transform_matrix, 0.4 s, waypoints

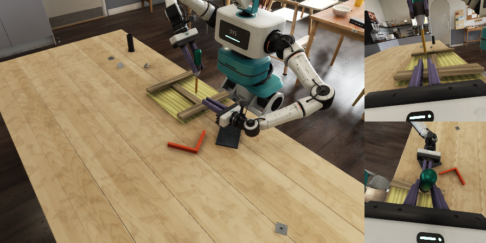R 439 79 232, -6 61 -79, 100 9 0, 32. L 437 147 90, 7 -100 -4, -100 -7 0, 13. Base. Camera 1138 889 839, -46 -61 -65, -80 60 -1
right matrix: -0.076 0.996 -0.056 0.439 0.788 0.094 0.608 0.079 0.611 0.002 -0.792 0.232; gripper: 0.032
left matrix: 0.001 -0.998 0.069 0.437 -0.035 -0.069 -0.997 0.147 0.999 -0.001 -0.035 0.090; gripper: 0.013
base: 0.000 0.000 0.000

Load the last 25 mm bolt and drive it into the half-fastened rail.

right matrix: -0.039 0.999 -0.031 0.435 0.793 0.050 0.607 -0.065 0.608 -0.001 -0.794 0.229; gripper: 0.000
left matrix: 0.001 -0.998 0.068 0.437 -0.035 -0.068 -0.997 0.149 0.999 -0.001 -0.035 0.090
